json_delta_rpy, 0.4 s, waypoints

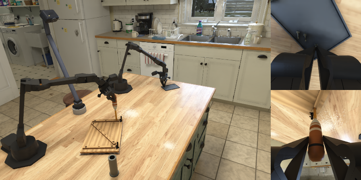R 348 -2 195, 27 44 -86, -85 53 0, 31. L 404 673 15, 1 0 -100, 18 -98 0, 2. Camera 1051 -849 784, -48 76 -44, 86 51 -5

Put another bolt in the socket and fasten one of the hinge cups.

{"right": {"position": {"x": 0.2, "y": 0.5, "z": -3.0}, "rotation": {"roll": 0.1, "pitch": -0.1, "yaw": 0.1}, "grip": 0.40}, "left": {"rotation": {"roll": 0.3, "pitch": 0.8, "yaw": -0.5}, "grip": 0.00}}
